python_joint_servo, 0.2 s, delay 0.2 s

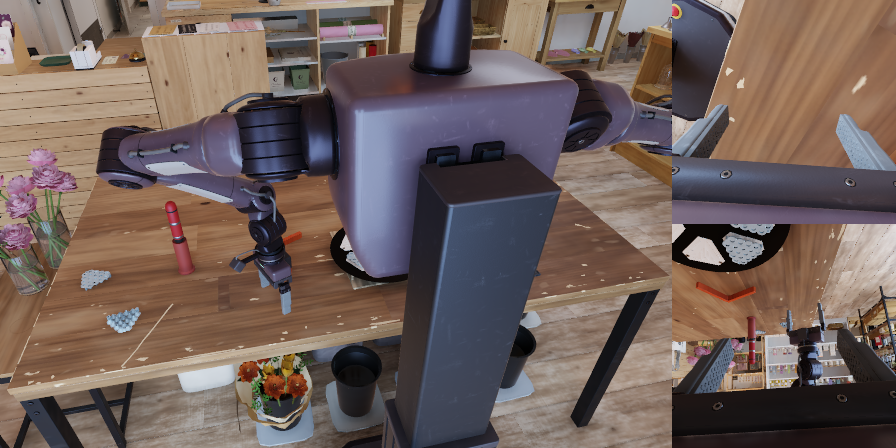R joints 29 73 -45 111 -56 25 31, 397 -180 1044, 0 77 -64, -100 0 0, 100. L joints 66 54 -113 105 -51 -24 67, 337 239 839, 0 0 -100, 93 37 0, 104. Torso joints 874. Base. Camera -517 260 1644, 80 -17 -58, -21 -98 -1
right.servo_j([0.502, 1.282, -0.787, 1.935, -0.976, 0.437, 0.540])
right.gripper.move(0.100)
left.servo_j([1.155, 0.944, -1.979, 1.841, -0.887, -0.421, 1.177])
left.gripper.move(0.104)
torso.move(0.874)
base.move(0.000, 0.000, 0.000)

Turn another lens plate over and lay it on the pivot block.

right.servo_j([0.507, 1.283, -0.784, 1.936, -0.981, 0.439, 0.545])
left.servo_j([1.181, 1.133, -2.111, 1.896, -0.736, -0.411, 0.839])
torso.move(0.871)
